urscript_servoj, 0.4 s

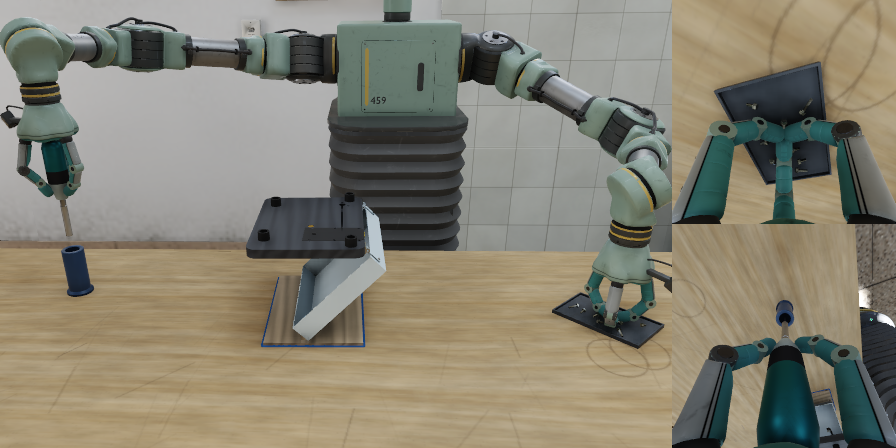R joints 107 67 -105 59 -123 115 2, 475 -620 210, 0 0 -100, -64 77 0, 23, tips 0 -19 146, 19 12 146, -16 9 146. L joints 63 42 -68 72 -143 105 -39, 570 340 2, 0 0 -100, 84 -54 0, 0, tips 0 9 131, 7 -4 131, -7 -4 130. Torso joints 320. Base. Camera 1416 -90 515, -93 -4 -37, -4 100 -1
servoj([1.8703, 1.1777, -1.8316, 1.0216, -2.1493, 2.0072, 0.0389]) # right
rq_move(213) # right
set_thumb([0.000, -0.019, 0.146]) # right
set_index([0.019, 0.012, 0.146]) # right
set_middle([-0.016, 0.009, 0.146]) # right
servoj([1.1039, 0.7330, -1.1839, 1.2559, -2.4976, 1.8391, -0.6799]) # left
rq_move(254) # left
set_thumb([0.000, 0.009, 0.131]) # left
set_index([0.007, -0.004, 0.131]) # left
set_middle([-0.007, -0.004, 0.130]) # left
set_torso([0.320])
set_base([0.000, 0.000, 0.0000])

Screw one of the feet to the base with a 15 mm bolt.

servoj([1.8733, 1.1783, -1.8324, 1.0234, -2.1516, 2.0098, 0.0390]) # right
rq_move(240) # right
set_thumb([0.002, 0.004, 0.134]) # right
set_index([-0.015, -0.008, 0.119]) # right
set_middle([0.015, -0.005, 0.124]) # right
servoj([1.1274, 0.7429, -1.1910, 1.2725, -2.4932, 1.8636, -0.6832]) # left
rq_move(255) # left
set_thumb([0.000, 0.007, 0.131]) # left
set_index([0.006, -0.003, 0.130]) # left
set_middle([-0.005, -0.003, 0.129]) # left
set_base([0.000, 0.000, -0.0001])
